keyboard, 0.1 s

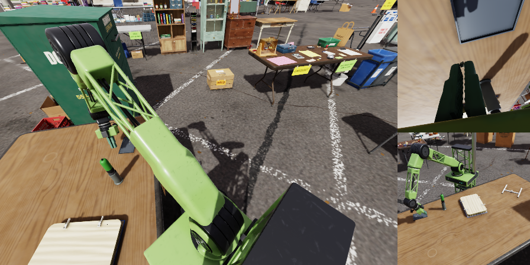R -528 735 596, 19 89 -41, 97 -11 21, 6. Base. Camera 790, 0 71 71, 100 0 0

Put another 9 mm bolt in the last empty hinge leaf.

> a4 r4 s8 i6 e2 j1 x6
